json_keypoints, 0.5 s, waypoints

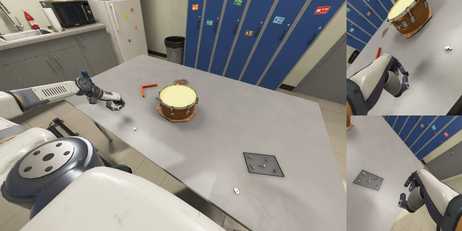R 471 -338 264, 1 -1 -100, 97 26 1, 11, tips 17 29 107, 17 66 108, 7 43 74, -10 40 66, -21 39 60. L 367 597 55, 0 0 -100, -92 38 0, 1, tips 18 -33 107, 18 -56 109, 6 -44 68, -10 -41 61, -21 -40 55. Base. Head 32 48. Camera 117 42 556, 57 36 -74, 54 -84 0
{"right": {"points": [469.3, -336.6, 383.7, 455.7, -342.0, 263.6, 485.5, -334.1, 263.8], "thumb": [17.3, 28.6, 106.5], "index": [17.4, 65.7, 108.1], "middle": [6.5, 43.0, 73.8], "ring": [-9.7, 40.0, 65.8], "little": [-21.0, 39.0, 59.5]}, "left": {"points": [367.7, 596.7, 174.8, 357.3, 601.0, 54.8, 377.1, 592.8, 54.7], "thumb": [17.6, -33.5, 106.9], "index": [18.5, -55.8, 108.6], "middle": [6.4, -44.0, 67.7], "ring": [-9.9, -41.2, 61.0], "little": [-21.4, -40.3, 55.4]}, "base": [0.0, 0.0, 0.000], "head": [0.566, 0.831]}

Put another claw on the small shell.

{"right": {"points": [469.5, -336.6, 383.6, 455.8, -342.0, 263.5, 485.7, -334.1, 263.8], "thumb": [17.3, 28.3, 106.4], "index": [17.5, 65.3, 108.1], "middle": [6.5, 43.2, 73.6], "ring": [-9.8, 40.2, 65.4], "little": [-20.8, 39.0, 59.5]}, "left": {"points": [524.1, 492.7, 243.9, 513.2, 491.4, 123.9, 533.1, 493.5, 123.8], "thumb": [17.5, -35.5, 105.9], "index": [19.0, -52.5, 107.0], "ring": [-10.1, -41.0, 61.5], "little": [-21.1, -39.8, 55.5]}, "base": [0.0, 0.2, 0.000]}
